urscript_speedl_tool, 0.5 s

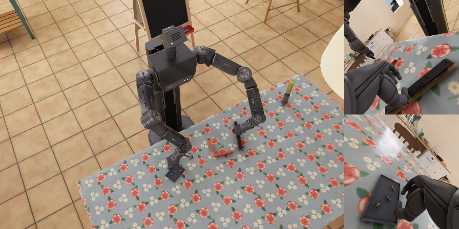R -101 1719 870, -4 100 -2, -84 -5 -54, 9, tips 15 24 91, 15 55 92, 5 36 62, -8 34 55, -18 33 50. L 343 1691 1100, -5 100 0, 100 5 4, 12, tips 14 -22 91, 14 -57 92, 5 -36 63, -8 -34 55, -18 -33 50. Base. Camera 2513, -5 80 60, 100 6 0

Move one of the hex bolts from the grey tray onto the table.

speedl(in_tool([0.022, 0.001, 0.046, -0.01, 0.02, -0.11]), a=5) # right
rq_move(255) # right
set_thumb([-0.001, 0.000, 0.000]) # right
set_index([-0.002, -0.003, 0.001]) # right
set_middle([0.000, 0.000, -0.002]) # right
set_ring([0.000, 0.000, 0.001]) # right
set_little([-0.002, 0.001, -0.002]) # right
speedl(in_tool([0.000, 0.000, 0.000, 0.00, 0.00, 0.00]), a=5) # left
rq_move(219) # left
set_thumb([0.000, 0.000, 0.000]) # left
set_index([0.000, 0.000, 0.000]) # left
set_middle([0.000, 0.000, 0.000]) # left
set_ring([0.000, 0.000, 0.000]) # left
set_little([0.000, 0.000, 0.000]) # left
set_base([0.000, 0.000, 0.000])
